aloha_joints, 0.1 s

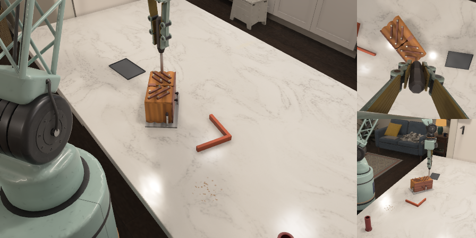R joints 7 26 119 0 33 25, 663 -75 248, 4 0 -100, 54 84 2, 29. Torso joints 111. Base. Camera -384 -426 822, 73 20 -65, 26 -97 0
[0.124, 0.447, 2.085, 0.005, 0.581, 0.438, 0.16, 0.111, 0.000, 0.000, 0.000]

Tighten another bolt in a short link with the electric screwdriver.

[0.125, 0.453, 2.084, 0.010, 0.582, 0.432, 0.00, 0.111, 0.000, 0.000, 0.000]
